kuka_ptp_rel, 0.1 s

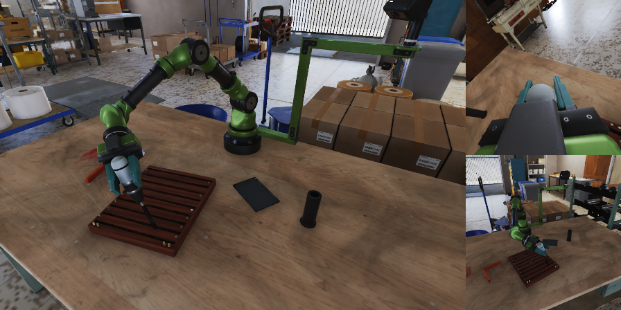R joints 17 41 1 79 57 71 -116, 605 17 208, 55 73 -41, 70 -67 -25, 41. Camera 871 459 586, -72 -42 -54, -51 86 1

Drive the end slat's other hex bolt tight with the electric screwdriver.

PTP_REL {A1 0.81, A2 1.10, A3 -0.94, A4 -3.32, A5 -2.59, A6 0.92, A7 0.40}
GRIP(31.6)
